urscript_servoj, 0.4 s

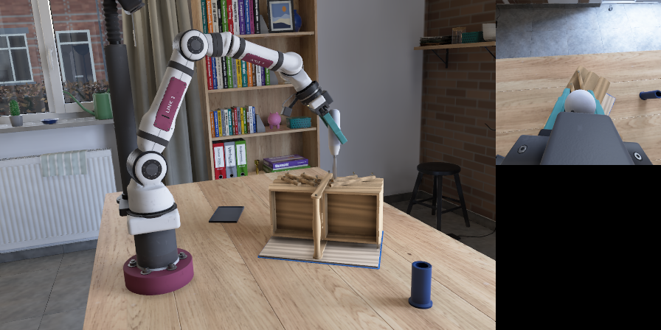R joints -12 20 88 -30 48 20, 531 62 295, 54 -9 -84, -17 -99 0, 34. Camera -18 -1036 523, 24 94 -23, 96 -26 -6
servoj([-0.2087, 0.3575, 1.5426, -0.5289, 0.8354, 0.3443])
rq_move(148)

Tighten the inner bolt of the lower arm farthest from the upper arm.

servoj([-0.2096, 0.3600, 1.5530, -0.5314, 0.8218, 0.3562])
rq_move(253)
